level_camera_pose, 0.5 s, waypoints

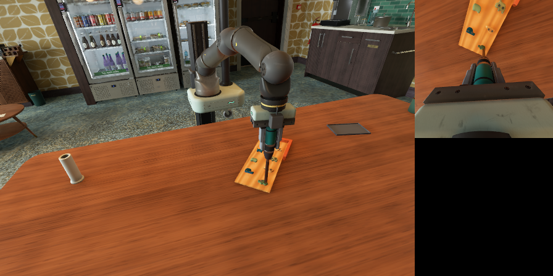R 159 354 510, 0 100 -3, 100 0 3, 33. Base. Camera 522, -4 53 85, 100 8 0
R540588378500600497600500503033 B500500500

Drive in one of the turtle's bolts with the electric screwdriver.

R540589378501600497589501545023
